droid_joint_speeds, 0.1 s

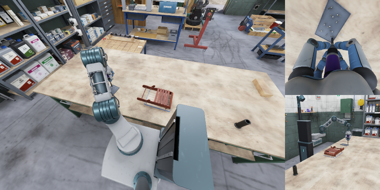R joints 32 26 44 79 -1 58 -30, 453 -480 108, 0 1 -100, 89 -45 0, 22, tips 0 -21 156, 21 0 156, 0 20 156, -20 0 155. Torso joints 576. Base. Head -75 54. Camera -41 92 778, 15 -57 -81, -97 -26 0

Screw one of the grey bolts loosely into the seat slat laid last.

[0.02, -0.02, -0.03, -0.08, 0.00, 0.10, 0.01, 0.96, 0.000, 0.000, 0.000, 0.000, 0.000, 0.000, 0.000, 0.000, 0.000, 0.000, 0.000, 0.000, 0.000, 0.000, 0.000, 0.00, 0.00, 0.00]
